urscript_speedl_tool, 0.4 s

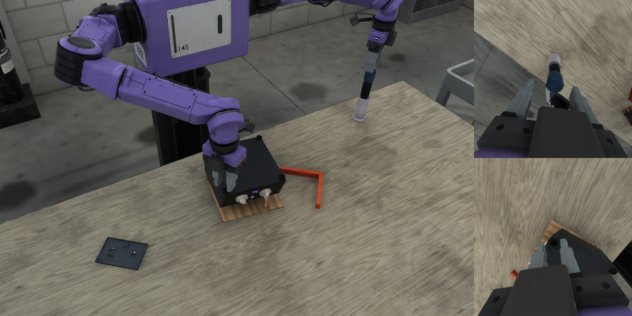R -24 766 733, 0 100 0, -86 0 51, 27. L 449 699 1210, -1 100 0, -51 0 -86, 65. Base. Camera 919, 1 68 73, 100 -1 0

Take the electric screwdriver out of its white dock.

speedl(in_tool([0.000, 0.000, 0.000, 0.00, 0.00, 0.00]), a=5) # right
rq_move(183) # right
speedl(in_tool([0.002, 0.005, 0.123, 0.00, -0.01, 0.00]), a=5) # left
rq_move(120) # left
set_base([0.000, 0.000, 0.000])
